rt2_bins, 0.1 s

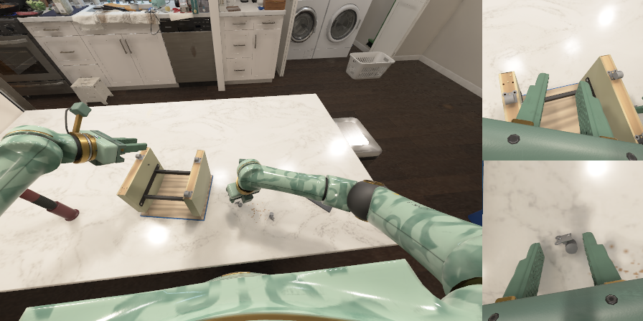R 412 -30 53, 13 17 -98, 28 -95 -13, 44. L 498 262 302, 63 -44 -64, -57 -82 0, 32. Base. Camera 117 -8 679, 60 -6 -79, -11 -99 0

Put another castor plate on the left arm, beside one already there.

0 128 128 128 128 128 128 164 128 128 128 128 128 128 182 128 128 128
